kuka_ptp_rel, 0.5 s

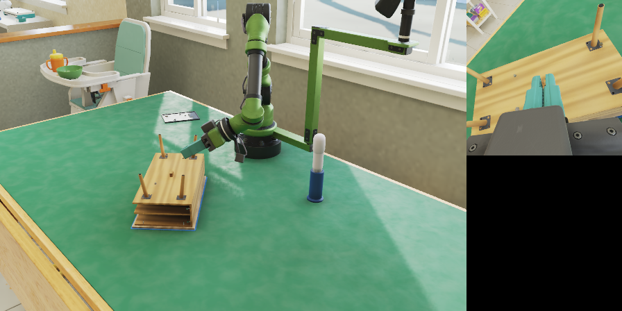R joints -43 22 0 122 -94 75 129, 387 108 143, 62 -59 -52, -74 -65 -15, 6. Camera 1105 1139 717, -59 -68 -42, -76 66 0

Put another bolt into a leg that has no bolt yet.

PTP_REL {A1 16.58, A2 -15.04, A3 -0.31, A4 3.15, A5 32.37, A6 -22.20, A7 -13.61}
GRIP(0.0)
